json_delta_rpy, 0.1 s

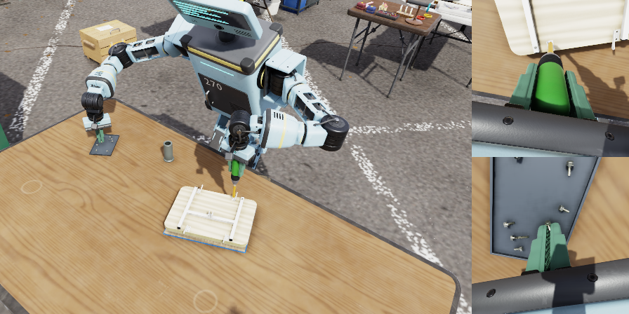R 473 -416 15, 0 0 -100, 88 -48 0, 3. L 410 293 198, -1 0 -100, 2 -100 0, 33. Base. Camera 1232 803 1094, -64 -40 -65, -58 81 7

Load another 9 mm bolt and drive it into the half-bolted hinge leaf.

{"right": {"grip": 0.05}, "left": {"position": {"x": -0.6, "y": -0.6, "z": -1.8}, "grip": 0.21}}
